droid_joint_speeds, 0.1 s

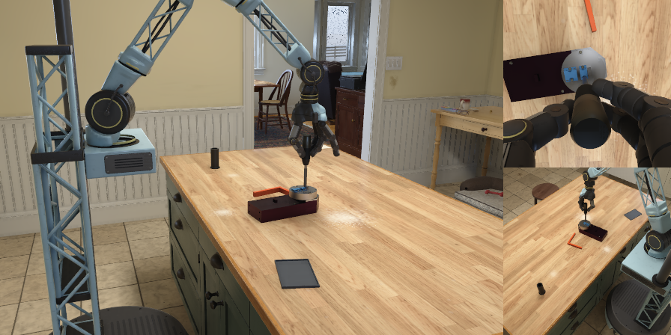R joints 14 30 4 106 6 43 -10, 701 -94 984, 5 9 -99, 100 -7 4, 16, tips 0 -21 175, 30 14 177, 0 18 177, -30 95 176. Torso joints 506. Camera -14 -1526 1362, 32 91 -26, 94 -33 0

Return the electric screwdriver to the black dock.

[-0.06, -0.04, 0.00, 0.02, 0.00, 0.02, 0.06, 0.99, 0.000, 0.000, 0.000, 0.000, 0.000, 0.000, 0.000, 0.000, 0.000, 0.000, 0.000, 0.000, 0.000]
